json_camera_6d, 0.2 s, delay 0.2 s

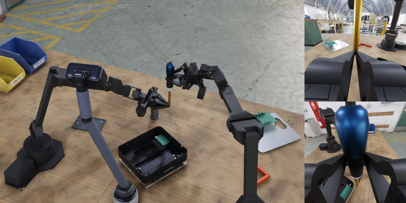R 72 -101 1610, -88 6 47, 35 -60 72, 29. L 67 19 1712, 92 34 -22, -39 59 -71, 2. Camera 1282, -2 -78 -63
{"right": {"position": [0.072, -0.101, 1.610], "rotation": [-0.320, -0.801, -0.507, 0.346, -0.597, 0.724], "gripper": 0.029}, "left": {"position": [0.067, 0.019, 1.712], "rotation": [0.106, -0.732, -0.673, -0.388, 0.593, -0.706], "gripper": 0.002}}

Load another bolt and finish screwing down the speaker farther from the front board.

{"right": {"position": [0.072, -0.101, 1.610], "rotation": [-0.321, -0.797, -0.511, 0.344, -0.601, 0.721], "gripper": 0.024}, "left": {"position": [0.067, 0.019, 1.712], "rotation": [0.106, -0.732, -0.673, -0.388, 0.593, -0.706], "gripper": 0.017}}
